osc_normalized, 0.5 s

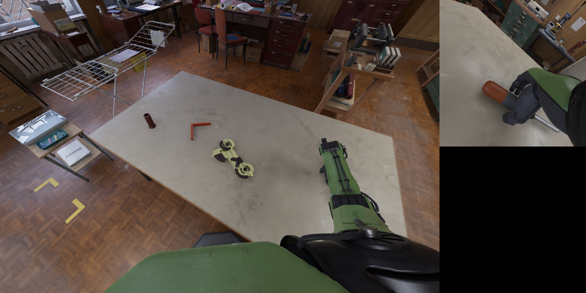R 411 -606 784, 0 0 -100, -37 -93 0, 54, tips 15 12 124, 24 81 125, 6 81 125, -10 40 66. Base. Head -5 54. Camera 123 -7 1487, 59 -5 -81, -9 -100 0

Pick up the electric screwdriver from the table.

[-0.002, -0.002, -0.003, 0.000, 0.000, 0.000, 0.08, -0.001, 0.039, 0.000, 0.000, -0.030, 0.000, -0.005, -0.035, 0.000, 0.000, 0.000, 0.000, 0.000, 0.000, 0.000, 0.000, 0.000]
